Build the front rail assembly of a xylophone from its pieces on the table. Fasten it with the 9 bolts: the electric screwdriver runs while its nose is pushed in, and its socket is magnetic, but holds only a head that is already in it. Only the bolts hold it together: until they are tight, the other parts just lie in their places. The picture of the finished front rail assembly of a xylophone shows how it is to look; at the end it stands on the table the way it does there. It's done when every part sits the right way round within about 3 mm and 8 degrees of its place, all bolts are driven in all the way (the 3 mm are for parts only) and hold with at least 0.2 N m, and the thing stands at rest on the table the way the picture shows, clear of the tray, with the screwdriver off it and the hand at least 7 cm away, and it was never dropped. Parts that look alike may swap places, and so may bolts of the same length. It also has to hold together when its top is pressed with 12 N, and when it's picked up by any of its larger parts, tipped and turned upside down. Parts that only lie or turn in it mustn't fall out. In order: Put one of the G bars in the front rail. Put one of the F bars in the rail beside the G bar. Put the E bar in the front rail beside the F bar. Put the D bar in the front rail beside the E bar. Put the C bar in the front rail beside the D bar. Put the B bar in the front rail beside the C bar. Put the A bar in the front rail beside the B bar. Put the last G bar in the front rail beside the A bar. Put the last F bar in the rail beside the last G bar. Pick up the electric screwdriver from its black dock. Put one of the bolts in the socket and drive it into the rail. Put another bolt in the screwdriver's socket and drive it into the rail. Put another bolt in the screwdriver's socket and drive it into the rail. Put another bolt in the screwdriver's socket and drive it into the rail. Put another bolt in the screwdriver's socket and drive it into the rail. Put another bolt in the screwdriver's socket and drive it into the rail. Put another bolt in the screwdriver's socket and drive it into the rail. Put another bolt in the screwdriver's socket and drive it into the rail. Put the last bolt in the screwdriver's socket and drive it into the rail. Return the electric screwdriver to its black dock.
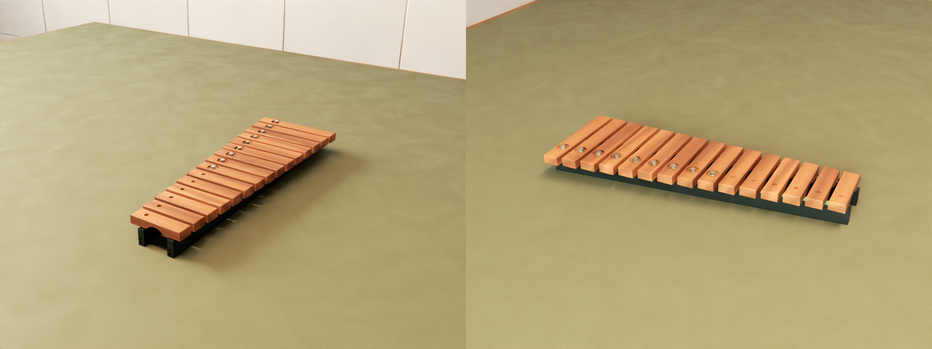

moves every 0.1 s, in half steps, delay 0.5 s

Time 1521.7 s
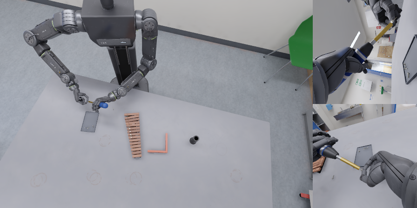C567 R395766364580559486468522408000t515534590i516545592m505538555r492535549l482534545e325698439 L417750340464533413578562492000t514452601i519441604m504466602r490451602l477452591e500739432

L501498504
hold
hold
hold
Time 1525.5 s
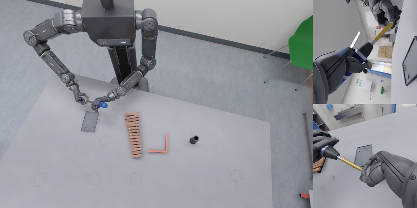C567 R395766364580559486468522408000t516534590i516544591m505538555r492535549l482534545e325698439 L416751341464533413578562492000t515452601i519441604m504466603r490451602l477452591e499740432

L494492501476518512500
L496492501478516512500
L499496502485510508500
L501498504499502502500
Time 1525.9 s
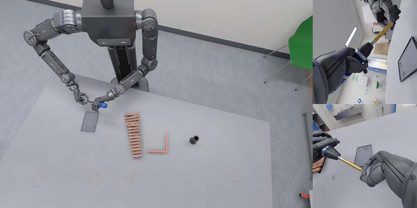C567 R394766364580559486468522408000t515534590i516544591m505538555r492535549l482534545e325698439 L416752341470541414580560500000t515452601i519441604m504467603r490451602l477452591e501739431

L503502505511492495500t498488494
L505500505516488492500
L507500502l499500500
L508496500t499488494
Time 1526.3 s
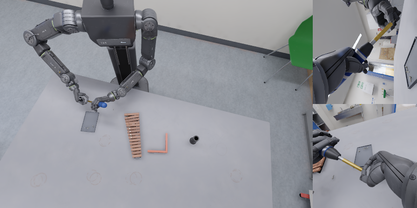C567 R394766364580559486468522408000t515534590i516545591m505538555r492535549l482534545e325698439 L415750341460528413576564486000t515452601i518441603m504466603r490451602l478453590e497740432

L512492499
Ri500497499 L512490499
hold
hold
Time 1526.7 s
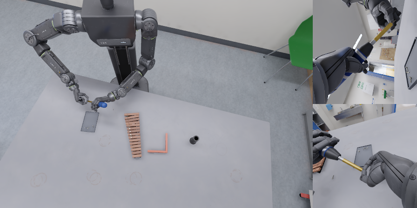C567 R394766364580559486468522408000t515534590i516545591m505538555r492535549l482534545e325698439 L415751341462531413577563488000t514452601i518441603m504466603r490451602l478453590e497740433

hold
hold
L500498502502500500500
Lm500505497
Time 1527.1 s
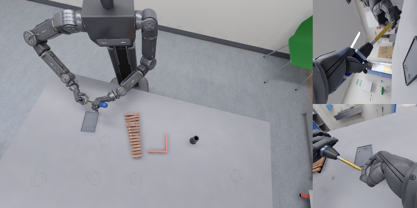C567 R395766364580559486468522408000t516534591i516545591m505538555r492535549l482534545e325698439 L416750341464533413578562491000t514452601i518441603m504466603r490451602l477452590e499740432

hold
hold
L503496503t498488494i501503500
hold
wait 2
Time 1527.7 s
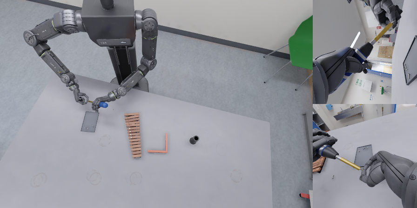C567 R394766364580559486468522408000t515534591i516545592m505538555r492535549l482534545e325698439 L417750341464533413578562492000t514452601i518441603m504466603r490451602l477452590e500740432

hold
Ri501496498 Lm500504498
hold
Ll501501500
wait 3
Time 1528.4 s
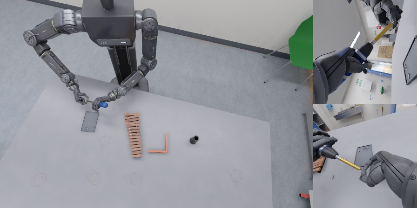C567 R395766364580559486468522408000t515534591i516545592m505538555r492535549l482534545e325698439 L417750341464533413578562492000t514452601i519441604m504467602r490451602l477452590e500740432

hold
hold
hold
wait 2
Rt500504498
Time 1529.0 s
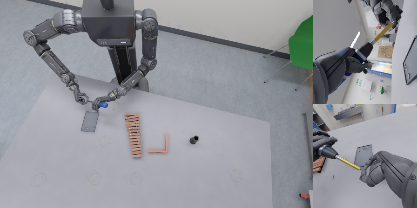C567 R395766364580559486468522408000t516534591i516545592m505538555r492535549l482534545e325698439 L417750341464533413578562492000t514452601i519441604m504466603r490451602l478453590e500740432

hold
Lt499488494
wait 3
Ll499500500
hold
hold
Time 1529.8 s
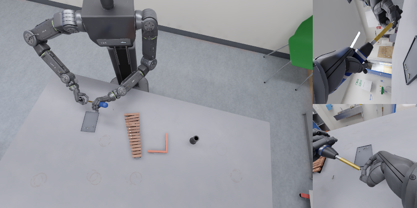C567 R395766364580559486468522408000t515534591i516545592m505538555r492535549l482534545e325698439 L417750341464533413578562492000t514452601i519441604m504466603r490451602l478453590e500740432

hold
Ll501500500
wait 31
Rt499504498
hold
hold
hold
Ri500496497
hold
hold
Rt501504498
hold
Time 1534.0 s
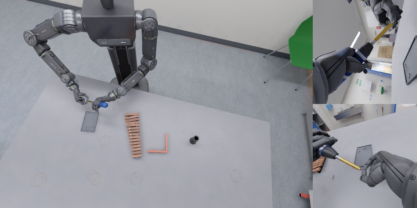C567 R395766364580559486468522408000t514534591i516545592m505538555r492535549l482534545e325698439 L417750341464533413578562492000t514452601i519441604m504466603r490451602l478452590e500740432

Li499503500
hold
hold
hold
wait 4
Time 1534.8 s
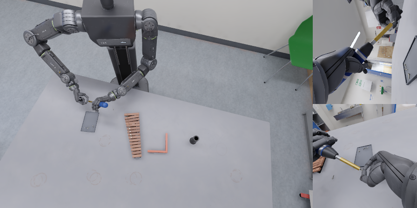C567 R395766364580559486468522408000t514534591i516545592m505538555r492535549l482534545e325698439 L417750341464533413578562492000t514452601i518441604m504466603r490451602l478452590e500740432

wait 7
Ll499500500
hold
hold
Ll500501500
hold
Lt498488494l501501500
Ll501500500
hold
hold
Ll500501500
hold
hold
hold
Ll501500500
hold
hold
hold
Ll500501500
hold
hold
hold
hold
Ll500499500
hold
hold
Li501503500l500501500
hold
hold
hold
hold
Ll501500500
hold
hold
Ll501501500
hold
hold
hold
hold
Ll500501500
hold
hold
hold
Ll500500499
hold
hold
Ll500501500
hold
Lt499488494
hold
Ll501500500
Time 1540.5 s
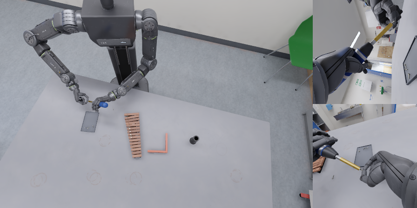C567 R395766364580559486468522408000t514534591i516545592m505538555r492535549l482534545e325698439 L417750341464533413578562492000t514452601i519441604m504466603r490451602l477452590e500740432

hold
hold
hold
Ll500501500
hold
hold
hold
Li499504499
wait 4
R503500503t501502499i501498499
Rt500501500i500499500
Rt500499500i500501500
Rt500498500i500502500
R500498502t500497500i500503500
hold
Rm500499502r500500502l500500501
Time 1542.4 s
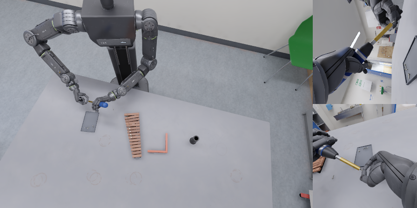C567 R395767364580559486468522408000t515534591i516545592m505538555r492535549l482534545e325698439 L417750341464533413578562492000t514452601i518442604m504466603r490451602l477453590e500740432

Rm500499504r500498503l500500502
Rt500497500i499503500m500500505l500500503
Rm500500505r500498503
Rr500500502
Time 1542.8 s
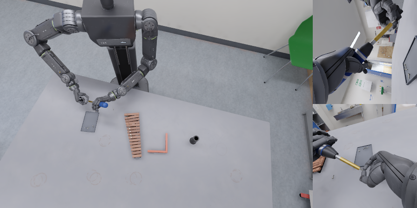C567 R395767364580559486468522408000t515532591i516547592m505538555r492535549l482534545e325698440 L417750341464533413578562492000t514452601i518442604m504466603r490451602l477453590e500740432

Rr500501503l501499503
L504496501
Rm500500501 L510492498
R497498503r500500501 L518482491t498488494
R485498506 L530464486497502497500
